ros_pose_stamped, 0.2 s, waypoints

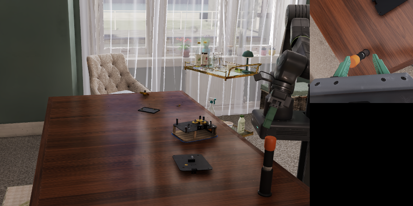R 275 634 1003, 32 20 -93, -19 -94 -27, 56. Base. Camera 583 1813 1403, 7 -96 -27, -100 -7 1
pose: {position: {x: 0.2750, y: 0.6337, z: 1.0026}, orientation: {x: -0.975, y: 0.116, z: -0.148, w: 0.121}}
gripper: {position: 0.0564}
base: {forward: 0.0000, left: 0.0000, turn_left: 0.000}

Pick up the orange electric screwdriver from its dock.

pose: {position: {x: 0.2717, y: 0.6573, z: 1.0106}, orientation: {x: -0.980, y: 0.175, z: -0.038, w: 0.089}}
gripper: {position: 0.0594}
base: {forward: 0.0000, left: -0.0001, turn_left: 0.000}
